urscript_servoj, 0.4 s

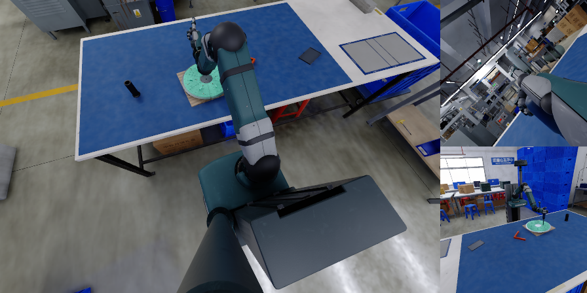R joints -2 52 90 -56 89, 827 66 243, 77 63 5, 63 -77 5, 0, tips 65 95 80, 21 42 75, 5 42 76. Torso joints 567. Base. Camera -7 154 733, 34 -12 -93, -33 -95 0
servoj([-0.0421, 0.9022, 1.5790, -0.9786, 1.5620])
rq_move(255)
set_thumb([0.065, 0.095, 0.080])
set_index([0.021, 0.042, 0.075])
set_middle([0.005, 0.042, 0.076])
set_torso([0.567])
set_base([0.000, 0.000, 0.0000])

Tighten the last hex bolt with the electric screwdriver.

servoj([-0.0865, 0.9757, 1.4133, -0.8771, 1.5619])
set_thumb([0.063, 0.096, 0.080])
set_index([0.022, 0.042, 0.069])
set_middle([0.005, 0.043, 0.070])
set_base([0.000, 0.000, -0.0002])
